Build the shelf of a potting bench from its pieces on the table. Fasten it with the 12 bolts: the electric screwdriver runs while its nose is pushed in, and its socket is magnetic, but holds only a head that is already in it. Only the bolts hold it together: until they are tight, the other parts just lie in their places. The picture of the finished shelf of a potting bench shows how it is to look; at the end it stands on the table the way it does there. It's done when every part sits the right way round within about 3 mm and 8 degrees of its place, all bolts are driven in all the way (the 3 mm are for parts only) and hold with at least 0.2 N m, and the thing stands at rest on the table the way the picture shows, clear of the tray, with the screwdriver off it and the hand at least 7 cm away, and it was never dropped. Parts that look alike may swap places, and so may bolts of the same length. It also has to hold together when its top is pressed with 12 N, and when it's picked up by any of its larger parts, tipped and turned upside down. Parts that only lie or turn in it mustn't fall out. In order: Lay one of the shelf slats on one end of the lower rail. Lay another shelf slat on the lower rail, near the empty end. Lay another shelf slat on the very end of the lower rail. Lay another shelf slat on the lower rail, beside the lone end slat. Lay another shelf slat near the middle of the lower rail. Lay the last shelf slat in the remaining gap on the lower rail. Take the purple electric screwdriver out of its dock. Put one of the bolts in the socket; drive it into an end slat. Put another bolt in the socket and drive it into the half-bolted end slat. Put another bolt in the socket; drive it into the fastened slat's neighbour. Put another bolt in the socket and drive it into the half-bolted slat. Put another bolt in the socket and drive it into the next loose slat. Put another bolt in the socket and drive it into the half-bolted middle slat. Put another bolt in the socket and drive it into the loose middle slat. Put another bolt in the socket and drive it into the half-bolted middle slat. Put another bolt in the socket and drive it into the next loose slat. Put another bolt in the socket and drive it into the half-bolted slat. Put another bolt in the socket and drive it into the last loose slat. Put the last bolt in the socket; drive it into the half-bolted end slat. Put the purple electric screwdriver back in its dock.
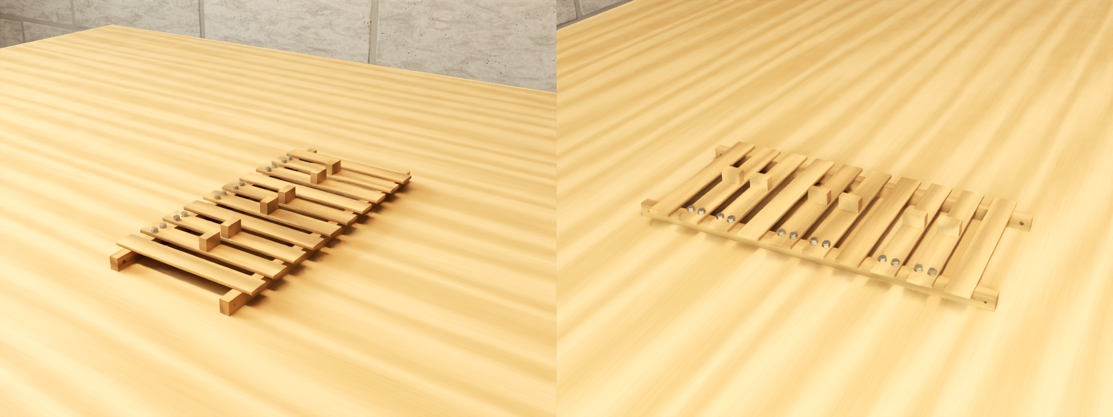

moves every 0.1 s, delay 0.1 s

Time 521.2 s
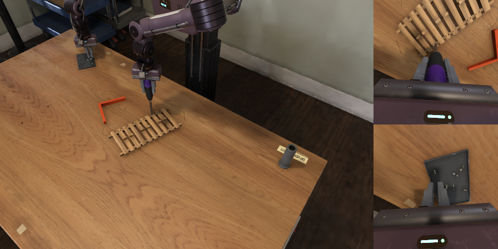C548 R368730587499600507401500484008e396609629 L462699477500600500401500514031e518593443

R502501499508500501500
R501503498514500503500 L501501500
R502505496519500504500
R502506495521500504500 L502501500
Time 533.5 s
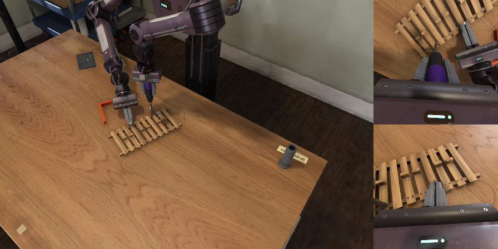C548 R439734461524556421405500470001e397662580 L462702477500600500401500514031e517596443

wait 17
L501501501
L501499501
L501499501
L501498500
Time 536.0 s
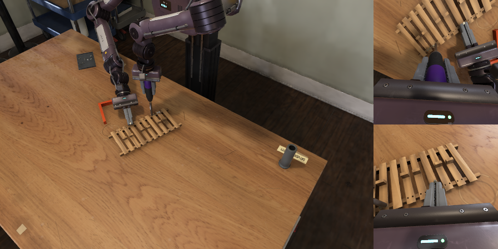C548 R439734461525556421405500470001e397662580 L462700477500600500401500514031e517594443

R501498500 L500487500
R501495500 L499488502500503500500
R501492500 L497485505500508500500e496489504
R501489504499500500500 L493483509500515500500
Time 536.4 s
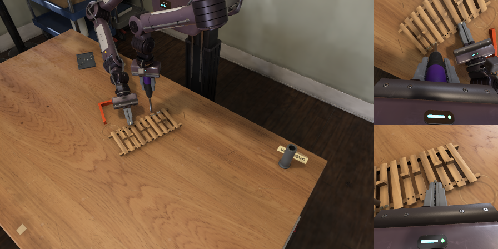C548 R439733461525557422405500470001e396662580 L462694477500600500401500516031e519591443

R501485511497500499500 L489483513500524500500
R503486521495500498500 L486485516500529500500
R504489532492500498500 L484487517500531500500e483487513
R505494540489500497500 L484488516500532500500
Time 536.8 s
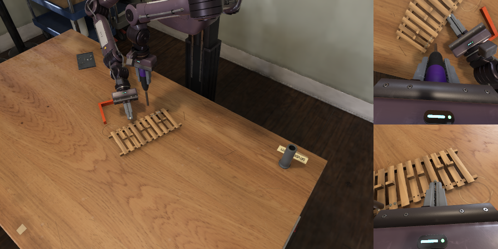C548 R440728466525554420405500470001e395659585 L457687482500600500412500547031e514586447

R506496542488500496500 L485489517500532501500
R507497540489500496500 L485490516500531501500
R506499535490500497500 L488493513500527500500
R506499529491500498500 L490496510500522500500
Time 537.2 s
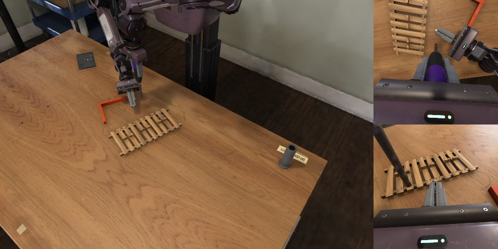C548 R442726484527539412405500470001e395656601 L450683489500600500444500583031e507581453

R506500523493500498500 L492500508500518501500
R506500515495500498500 L495503506500512501500e491498507
R505500504497500499500 L499504503500506500500
R504500497 L501504501
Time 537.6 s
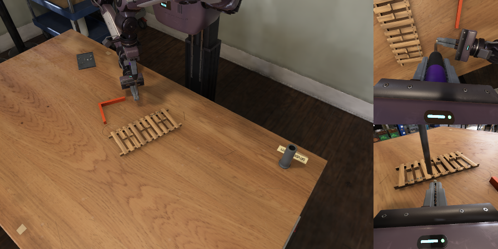C548 R444726494529529409405500470001e397655607 L446683493499600500469500595031e502579457

hold
hold
hold
hold
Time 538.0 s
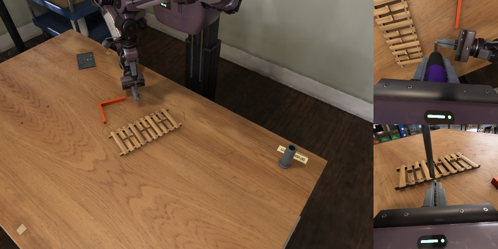C548 R445726493529528408405500470001e398656606 L446685493500600500471500596031e501580457

hold
hold
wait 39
L501499500
L499501500
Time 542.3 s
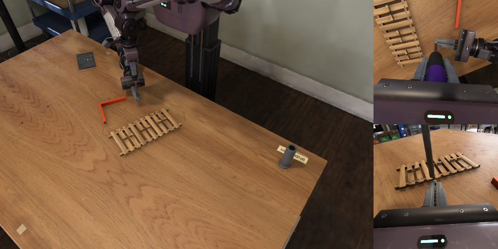C548 R445726493529528408405500470001e398656606 L446685493500600500471500596031e501580457

L498503500
L499503499
L500503499
R502499500 L501502500
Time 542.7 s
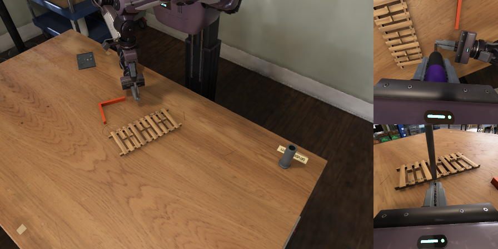C548 R445726493529528408405500470001e398656606 L445686493500600500471500596031e500581457

L502501500
L502501500
hold
R501498500499500500500
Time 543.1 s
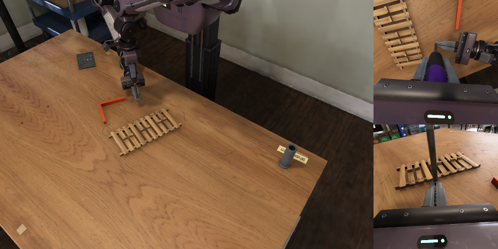C548 R445726493529528408405500470001e398656606 L445687493500600500471500596031e500581457

L501500500
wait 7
L502500501
L503500501
L503500501
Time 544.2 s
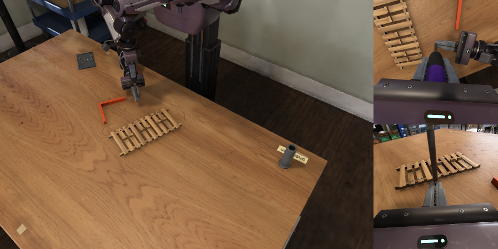C548 R445726493529528408405500470001e398656606 L445687493500600500471500596031e500581457

hold
L502500501
hold
hold
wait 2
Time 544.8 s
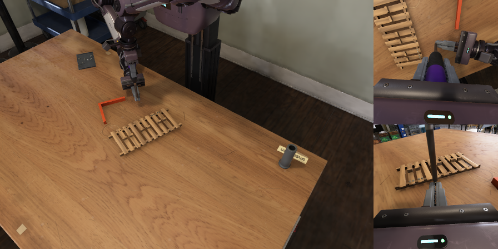C548 R445726493529528408405500470001e398656606 L445687493499600500471500596031e500581457

hold
hold
L501500500
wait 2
L502500500500495500500
L502499500500483500500
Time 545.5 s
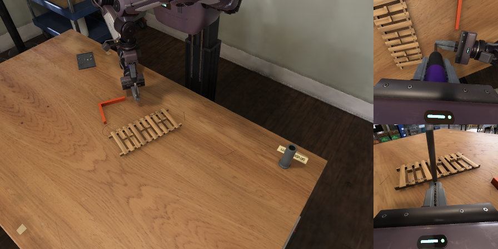C548 R445726493529528408405500470001e398656606 L445687493500600500471500596031e500581457

L502499500500469500500
L502500500500458500500
L502500500501452500500e501512494
L502499500500451500500
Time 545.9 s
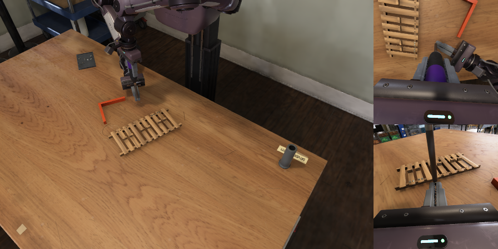C548 R445726493529528408405500470001e398656606 L445687493500600500433500574031e500585455

L502498500500452500500
L502499500500457500500
L503499500501465500500
L502499500500476500500
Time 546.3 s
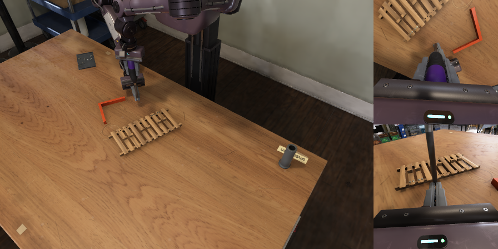C548 R445725493529527408405500470001e398656606 L445687493500600499401500513031e501590453

L502498500500488499500
L502498501500501499500
L502499501500508500500
L502499501500507500500
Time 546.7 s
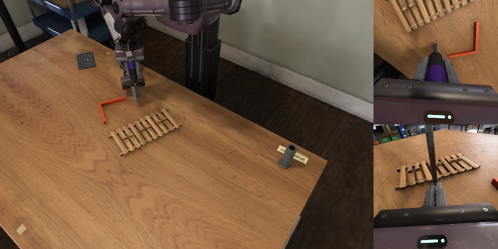C548 R445725493529527408405500470001e398656606 L445687493500600500400500492031e501592452

L502498500
Le499497502
hold
hold
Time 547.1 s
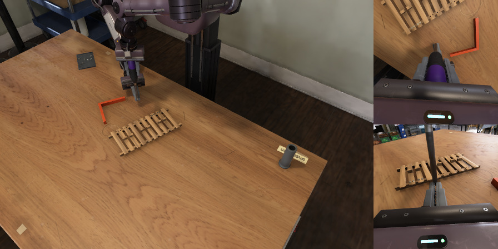C548 R445726493529527408405500470001e398656606 L445687493500600500400500498031e501591452

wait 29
R501500500500500500514
R501500500500500500507
hold
hold
hold
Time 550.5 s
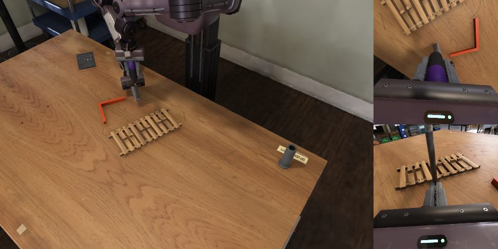C548 R445726493529527408405500470001e398656606 L445688493499600500400499498031e501591452

hold
hold
R501499502
R500499505
R499500509
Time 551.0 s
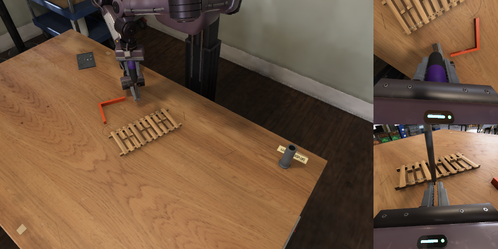C548 R445726493529527408405500470007e398656606 L445687493500600500400500499031e501591452

R497500514 L501498500
R495499520 L501495500
R491498526501501499500 L502492497
R484499531507504492500 L505493489500502500500
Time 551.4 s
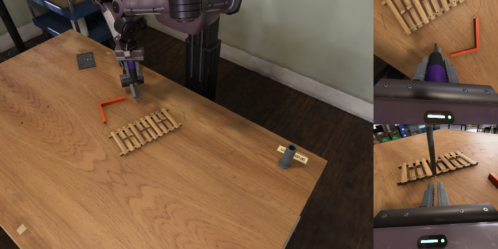C548 R443726499529527408405500470007e397653610 L445687493500600500400500499031e501591452

R478500534513507484500 L507496480500504500500
R475500531517509478500 L509500470500506500500
R474500527518511476500 L510504464500507500500
R473501526519513476500 L509505466500506500500
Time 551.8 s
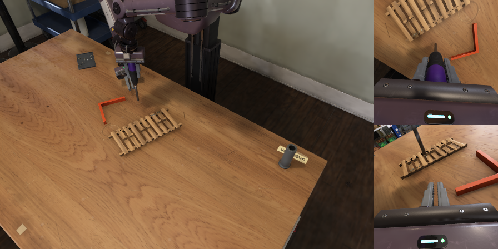C548 R434726514527537411405525482007e395640618 L447686484500600500400500504031e507590449

R473501526520515476500 L508505472500505501500
R474500526519517477500 L506506480500504501500e508500496
R474500526519518478500 L505508487499503500500
R474500526519518478500 L503507494
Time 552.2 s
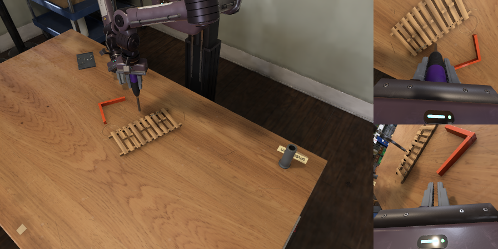C548 R421726525524552418421559514007e393627623 L450689471500600500401500512031e513590445

R474500526519520478500 L502505498
R474500525518521479500
R474500526518522480500
R474500526518523481500 L502499501
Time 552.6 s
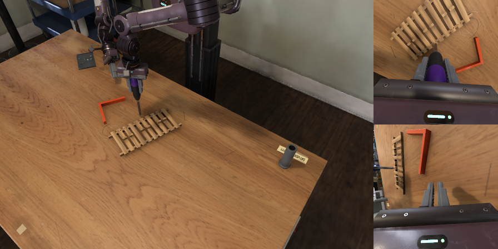C548 R409727537521566428454571552007e394615626 L450691469500600499401500514031e513591445

R473500526518525482500
R473500526517526484500
R473500525517526485500
R474500525516527485500
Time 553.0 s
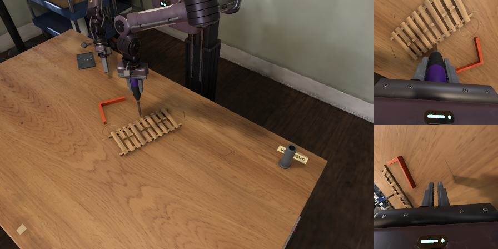C548 R397727548516578440498561579007e395606628 L450692470500600499401500513031e513591445

R474499526516528486500e505493505
R474499526516529488500
R474499526515530489500
R473499526515530490500
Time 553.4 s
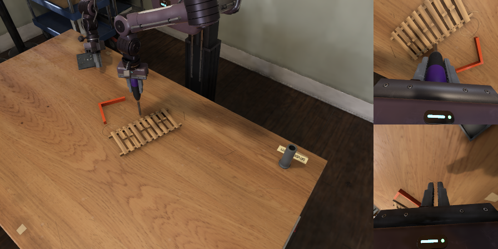C548 R385727560512588454545536582007e397602629 L450692470500600499401500513031e513591445

R473500526515531492500
R473500525514531493500
R474500526513532494500
R473500526513533496500
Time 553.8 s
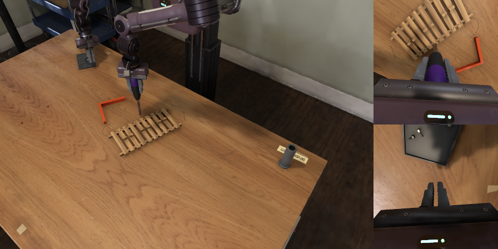C548 R373727571507595470582512556007e398601630 L450692470500600499401500513031e513591445

R474500526512532497500
R477500523510528498500
R481500520509524499500
R485502516507519500500
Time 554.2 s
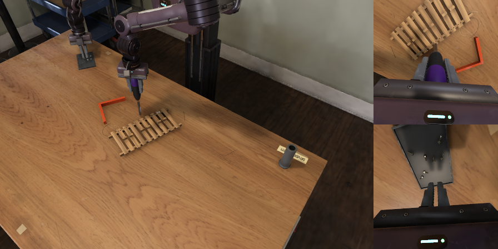C548 R361727582502599485599500514007e397603629 L450692470500600499401500513031e513591445

R489505511505514501500
R495506507503508501500
R499505503501503500500
hold
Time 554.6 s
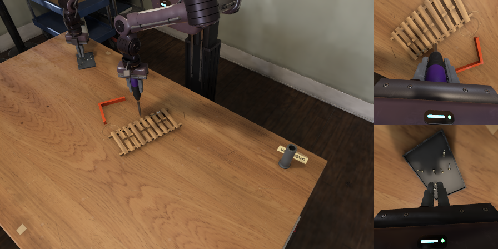C548 R356730588499600493600500491007e396606628 L450692470500600499401500513031e514591445

R501500500
hold
hold
hold
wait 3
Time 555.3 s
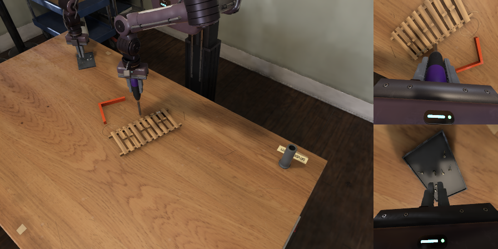C548 R356731588499600493600500491007e395607628 L450692470500600499401500513031e514591445

hold
hold
hold
hold
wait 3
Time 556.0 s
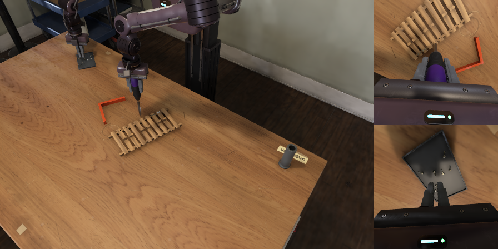C548 R356731588499600493600500491007e395607628 L450692470500600499401500513031e513591445

hold
hold
hold
hold
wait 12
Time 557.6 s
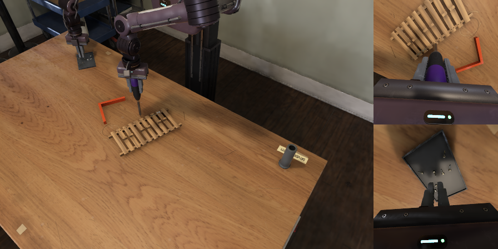C548 R356731588499600493600500491007e395607628 L450692470500600499401500513031e514591445

hold
hold
hold
hold
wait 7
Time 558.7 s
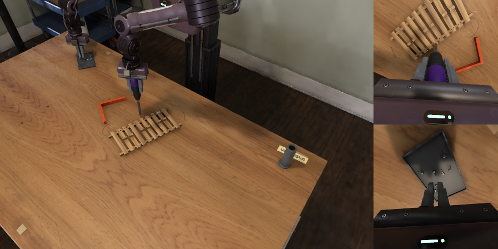C548 R356731588499600493600500491007e395607628 L450692470500600499401500513031e514591445

hold
hold
hold
hold
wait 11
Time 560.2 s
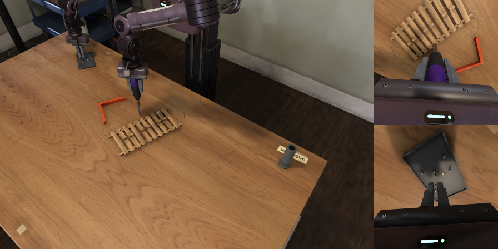C548 R356731588499600493600500491007e395607628 L450692470500600499401500513031e514591445

hold
hold
hold
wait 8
R501500501 L502500500
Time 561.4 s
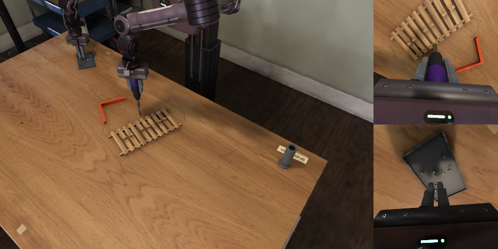C548 R356731588499600493600500491007e395607628 L450692470500600499401500513031e514591445

R501502502 L502504499
R502505503 L502507498
R502509504 L501508498
R501511504 L501507499
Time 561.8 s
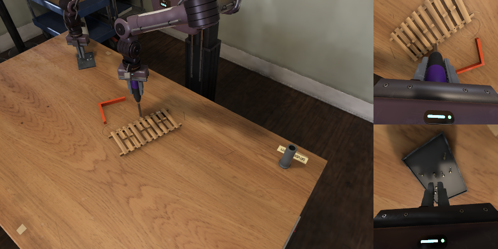C548 R356732589499600493600500491007e395607628 L450694469500600499401500513031e513593445

R501511503 L501506500
R502508502 L502505500
R502506501 L502503500
R502504500 L502501500
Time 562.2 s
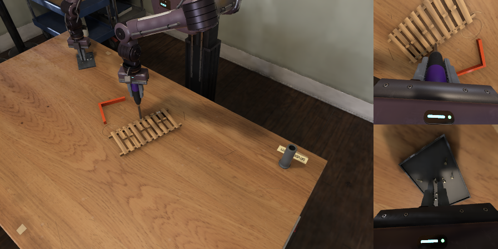C548 R356737590499600493600500491007e394610627 L450697469500600499401500513031e512595445

R501502500500500500503 L501501500
R501500500500500500503
R501499500500500501503 L501500501
R501499500500500501503 L502500501
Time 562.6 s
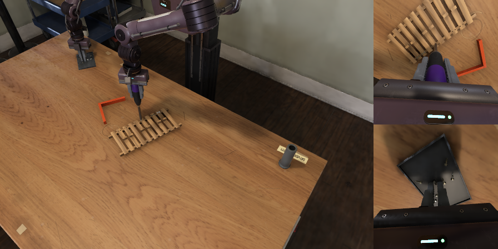C548 R356738590500600493600500491008e394612626 L450698469500600499401500513031e512595444

R501499500500500500497
R501499500 L502500500501500500500
hold
hold
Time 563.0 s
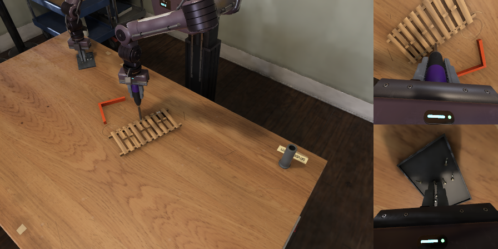C548 R356739590499600493600500491004e394612626 L450698469500600500401500513031e512595444

hold
hold
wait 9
L502499501
R501499501
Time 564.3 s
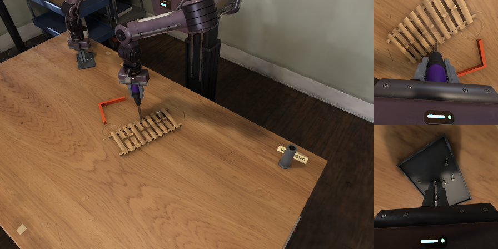C548 R356739590499600493600500491004e394612626 L450698469499600500401500513031e512595444

R501499503 L502498501
R501499504 L502498502
R501499503 L502498502
R501499503
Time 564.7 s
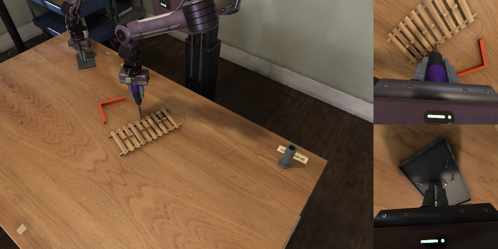C548 R356739590499600493600500491004e394611626 L451699469500600500401500513031e513595444

R501499503
L501499499
hold
R501500501
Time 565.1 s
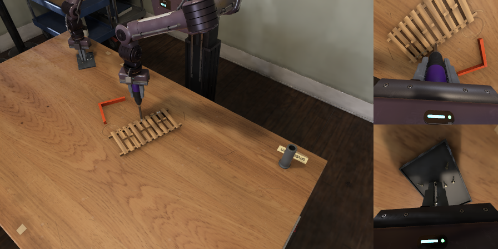C548 R356739591499600493600500491004e394611627 L451699469500600500401500513031e513595444

R501500500500500500495 L501498500
R502500500
hold
hold
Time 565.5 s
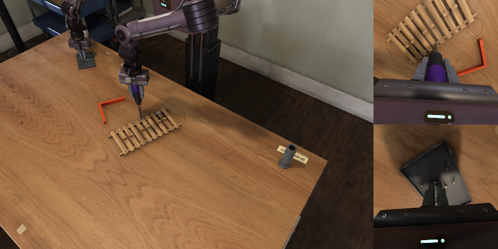C548 R356739591499600493600500491004e394611626 L450698469500600500401500513031e513595444

L501499500
hold
hold
hold
